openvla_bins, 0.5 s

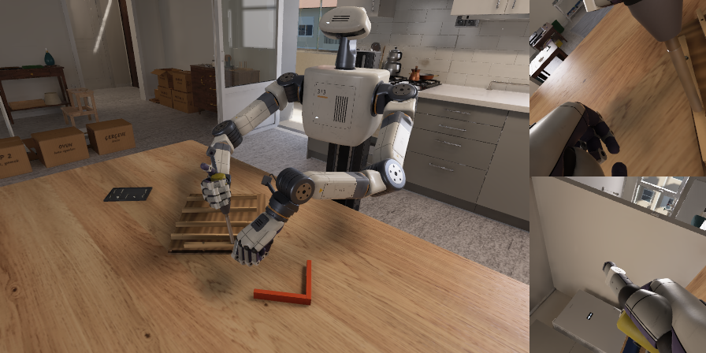R -74 14 742, 73 -9 -68, -65 23 -72, 0, tips 69 94 79, 22 53 91, 5 46 86, -11 42 81, -29 47 76. L -30 213 766, -1 90 43, 87 -20 45, 3, tips 17 -34 106, 18 -60 108, 7 -44 75, -10 -40 66, -21 -39 60. Base. Camera 564, 1 -90 -43

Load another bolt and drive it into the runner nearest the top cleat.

93 129 128 128 146 88 0 128 128 128 128 128 128 128 128 128 128 128 128 128 128 128 128 128 128 128 128 128 8 128 128 128 128 128 128 128 128 128 128 128 128 128 128 128 128 128 128
